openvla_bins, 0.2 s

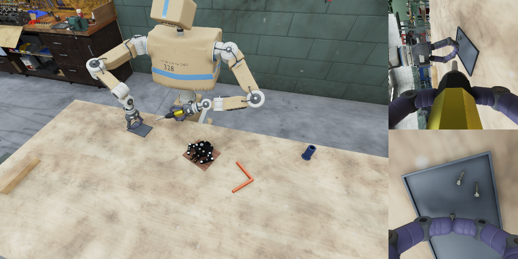R -382 -13 1260, 4 67 74, 71 -54 45, 0, tips 0 -8 129, 0 6 130. L -141 -90 1172, -93 23 29, 38 64 67, 28, tips 0 24 130, 0 -20 130. Base. Camera 916, -5 -68 -73

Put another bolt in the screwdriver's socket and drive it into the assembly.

130 128 128 131 177 181 0 128 128 128 128 128 128 128 128 128 128 128 128 26 128 128 128 128 128 128 128 128 128
